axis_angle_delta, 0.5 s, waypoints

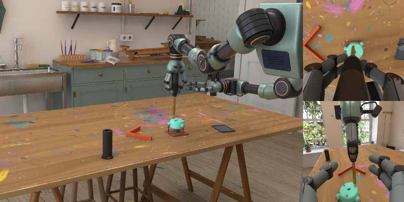R 632 0 218, 28 96 -1, 96 -28 1, 59, tips 0 -39 146, 12 37 147, -12 37 147. L 656 90 212, 0 -1 -100, -28 -96 1, 22, tips 0 19 145, 12 -20 147, -12 -19 146. Base. Camera -790 1260 553, 80 -57 -21, -58 -82 3

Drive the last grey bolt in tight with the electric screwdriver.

right position: 0.0 0.0 0.0; gripper: 6.0; thumb: 0.0 0.0 0.0; index: 0.0 0.0 0.0; middle: 0.0 0.0 0.0
left position: 0.1 -0.1 -0.3; rotation: 0.05 -0.96 0.29 0.1; gripper: 0.7; thumb: 0.0 -0.9 -0.3; index: 0.0 0.8 -0.3; middle: 0.0 0.5 -0.2
base: 0.0 0.0 0.0
